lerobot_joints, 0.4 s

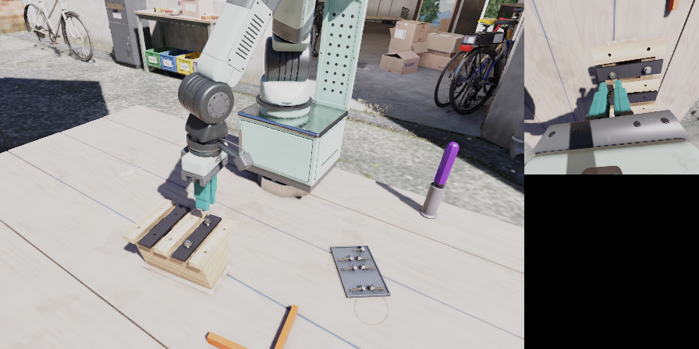R joints -36 36 -32 119 27 31 64, 411 24 180, 2 -8 -100, 98 20 0, 14. Camera 817 419 596, -72 -45 -53, -55 84 2
{"j1.pos": -35.9, "j2.pos": 36.5, "j3.pos": -32.2, "j4.pos": 119.4, "j5.pos": 27.4, "j6.pos": 31.2, "j7.pos": 63.6, "grip.pos": 14}

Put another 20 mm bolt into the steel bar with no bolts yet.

{"j1.pos": -40.4, "j2.pos": 45.5, "j3.pos": -41.3, "j4.pos": 118.1, "j5.pos": 24.5, "j6.pos": 27.2, "j7.pos": 69.3, "grip.pos": 0}
